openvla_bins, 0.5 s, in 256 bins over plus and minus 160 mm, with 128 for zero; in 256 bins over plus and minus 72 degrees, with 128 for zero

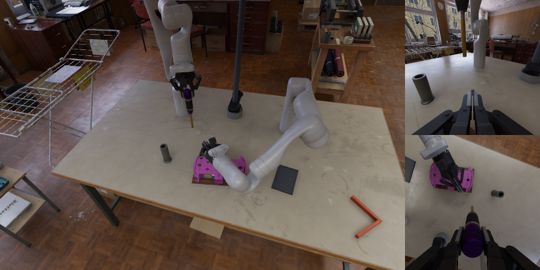R -65 -184 1004, 7 71 70, -100 5 5, 31. L 17 51 1119, -41 -42 81, 90 -35 27, 2. Camera 1712, -8 -72 -69

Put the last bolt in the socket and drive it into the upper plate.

168 160 104 130 144 144 44 128 128 128 128 128 128 0
